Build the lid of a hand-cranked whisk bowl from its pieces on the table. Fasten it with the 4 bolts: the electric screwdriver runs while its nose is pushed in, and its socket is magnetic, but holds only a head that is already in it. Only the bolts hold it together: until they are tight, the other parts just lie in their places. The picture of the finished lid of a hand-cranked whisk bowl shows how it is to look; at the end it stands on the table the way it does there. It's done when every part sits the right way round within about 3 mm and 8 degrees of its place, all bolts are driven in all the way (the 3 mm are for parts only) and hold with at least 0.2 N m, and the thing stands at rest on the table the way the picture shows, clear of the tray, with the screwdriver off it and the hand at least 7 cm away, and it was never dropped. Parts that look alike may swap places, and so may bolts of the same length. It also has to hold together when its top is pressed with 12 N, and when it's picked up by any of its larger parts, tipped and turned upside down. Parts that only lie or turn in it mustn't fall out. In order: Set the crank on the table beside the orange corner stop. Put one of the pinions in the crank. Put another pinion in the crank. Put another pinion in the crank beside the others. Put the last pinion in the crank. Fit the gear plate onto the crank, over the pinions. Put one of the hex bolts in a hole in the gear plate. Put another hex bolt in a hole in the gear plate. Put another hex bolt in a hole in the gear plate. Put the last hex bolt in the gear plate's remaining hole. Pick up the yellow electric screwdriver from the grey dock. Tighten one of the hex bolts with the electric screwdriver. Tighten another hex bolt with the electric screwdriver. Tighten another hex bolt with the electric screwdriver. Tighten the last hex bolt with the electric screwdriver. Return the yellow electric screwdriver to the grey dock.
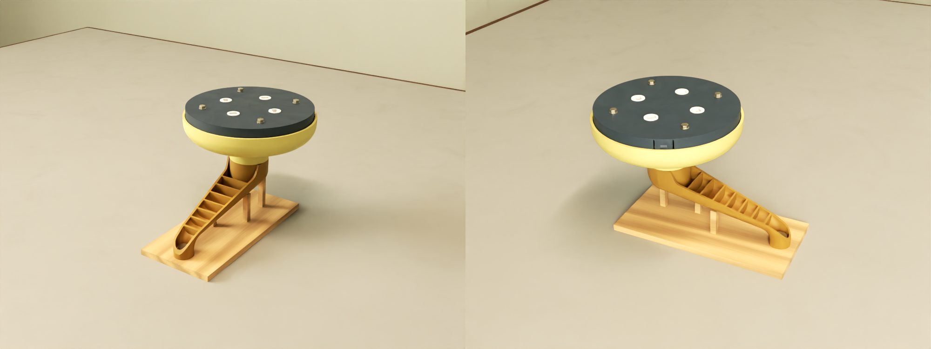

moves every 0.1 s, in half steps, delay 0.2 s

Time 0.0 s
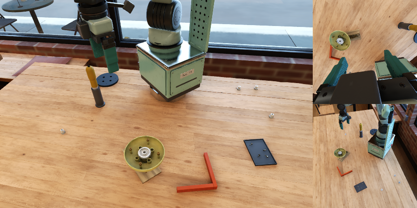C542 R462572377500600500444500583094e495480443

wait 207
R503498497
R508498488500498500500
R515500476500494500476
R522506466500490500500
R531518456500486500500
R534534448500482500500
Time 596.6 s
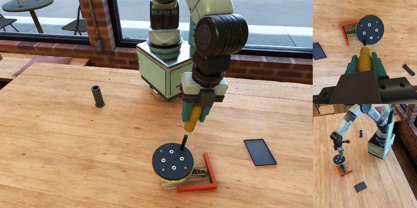C542 R522596342484599505402484492034e508497407

R531508495504500523500
R528508494505500520500
R528508494504500518500
R522506495502500514500
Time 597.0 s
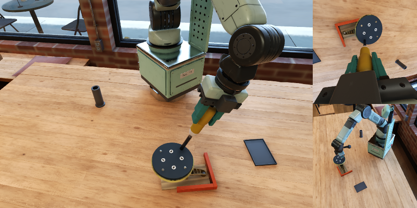C542 R528598341467594508406468492034e518502403

R512502497
R504496498
R500492500
R502490499
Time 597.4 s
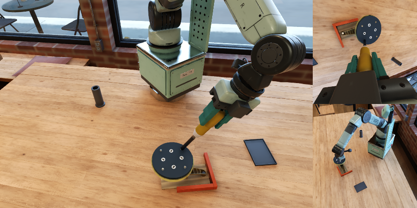C542 R532599341459591510409460491034e525507399

hold
R500496500
hold
hold
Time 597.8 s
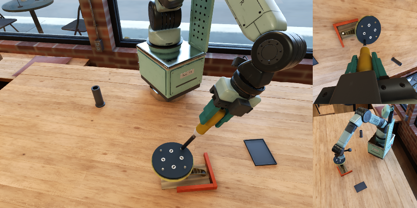C542 R532597340460591510409460491034e525506400

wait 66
R500496500
R498492501
R493486503
R479480507500502500500
R463476515499504498500
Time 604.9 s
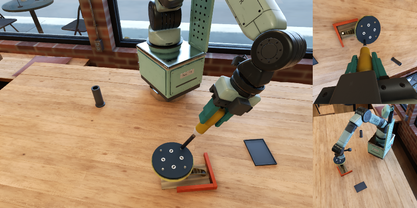C542 R531596341460591510409460491034e524506400

R445476520498506496500
R429478527499508494500
R410480534499510492500
R405484538499510492500
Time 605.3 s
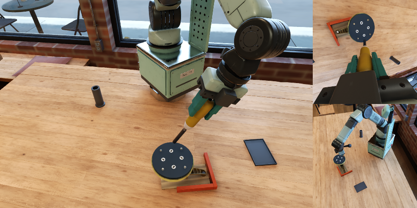C542 R525593343461592510408462493034e520501404

R401486542499510492500
R402490546499510492500
R400492551497512493500
R406492553497510493500
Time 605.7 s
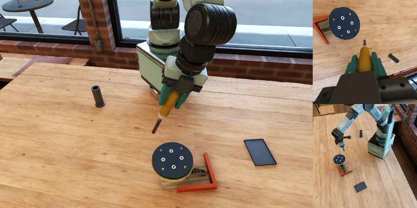C542 R506590351468594511405468500034e510493413

R405492558497510493500
R409494561499510492500
R410496564497512493500
R414496567497512493500
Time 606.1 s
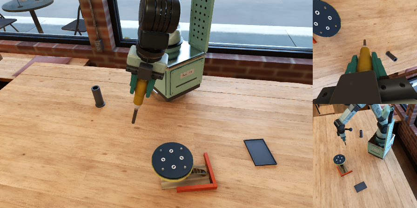C542 R483588364475596511404474509034e501487424

R417496568497510493500
R415496573497510493500
R420496575497510493500
R423496578497512493500
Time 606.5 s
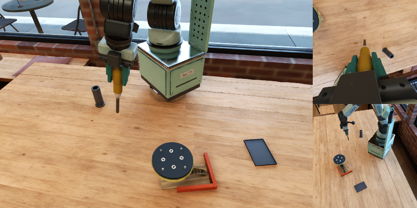C542 R468588376481598510403480516034e496483434

R424496580497512493500
R426496584497512493500
R431498586495512494500
R436500588494512492500
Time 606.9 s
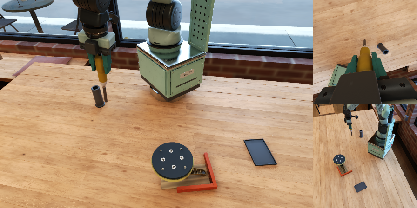C542 R450588395488599508404487526034e493480443

R439500589494512492500
R440504595495512494500
R445508593495510494500
R451512586495510494500
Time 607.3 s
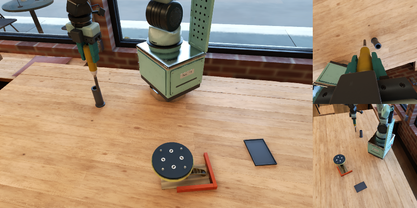C542 R436588413495600504406494534034e490479450

R458518572498508495500
R467522559498508496500
R477522541
R487520525499504498500
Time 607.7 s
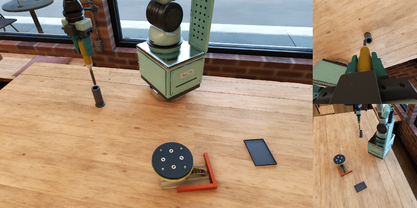C542 R427592430500600501408499540034e486480452

R493516510
R497512503500500500500
hold
hold
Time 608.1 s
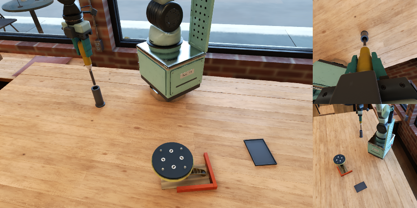C542 R424595434501600501409500543034e481481452

hold
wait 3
R500504500
R500516500
R500536500
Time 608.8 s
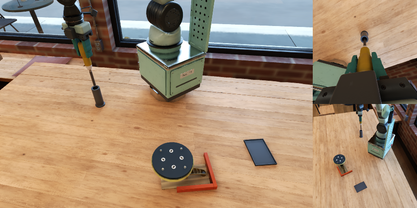C542 R424596434500600501409500542034e481481452

R500556500
R500572500
R501576502
R501572502
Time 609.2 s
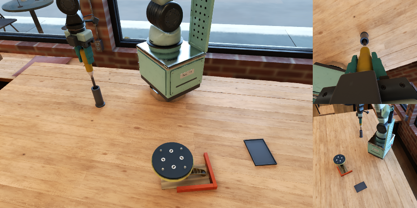C542 R424603434500600501409500542034e476483449

R502560499
R502544499
R500530500
R500520500
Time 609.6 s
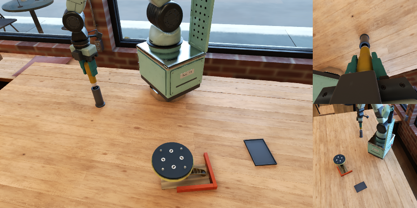C542 R424618434500600501409500542034e464489444

R500512500
R500506500
hold
hold
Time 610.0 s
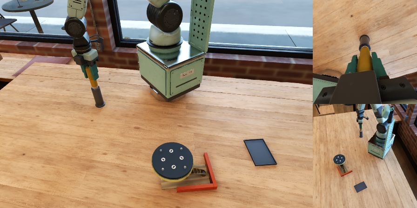C542 R425624434500600501409500542034e460492443

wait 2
Re492500517
hold
R499500503500500500521
hold
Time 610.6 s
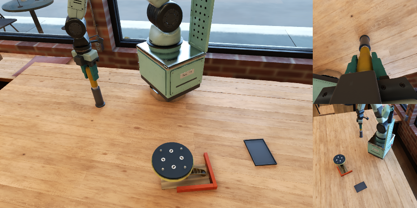C542 R424624434500600500409500542034e459492444

hold
R500500500
hold
hold
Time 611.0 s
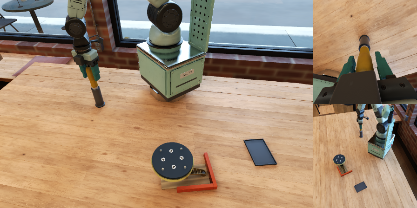C542 R424624434500600500409500542056e459492445

hold
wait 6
R500496500
R500486500
R500470500
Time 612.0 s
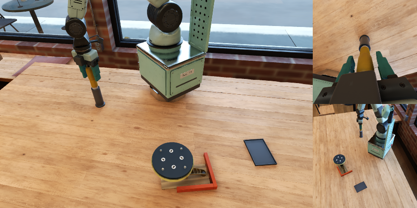C542 R424624434500600501409500542055e459492445

R500448500
R500430500
R500420500
R500426500
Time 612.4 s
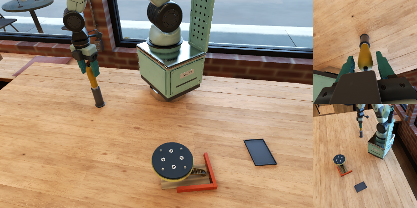C542 R425618434500600501409500542055e464489447

R500444500
R500464500
R500486500
hold
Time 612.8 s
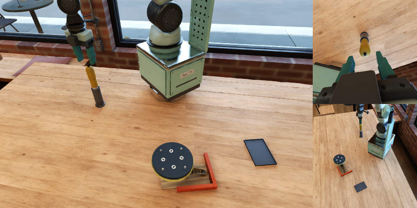C542 R425602434500600500409500542055e475483451

hold
R500500500
Re497500508
hold
hold
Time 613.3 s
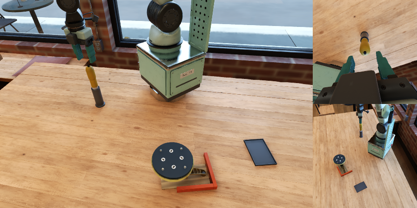C542 R424601434500600501409500542055e476482452

hold
hold
hold
hold
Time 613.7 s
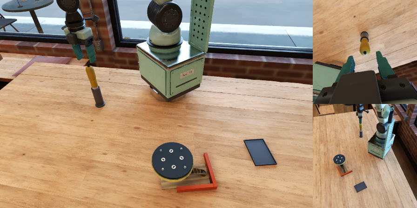C542 R424601434500600501409500542055e476482453

hold
hold
hold
hold
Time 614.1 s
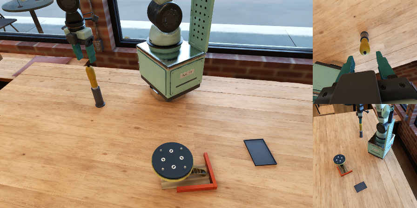C542 R424601434500600501409500542055e476482453

hold
hold
hold
hold
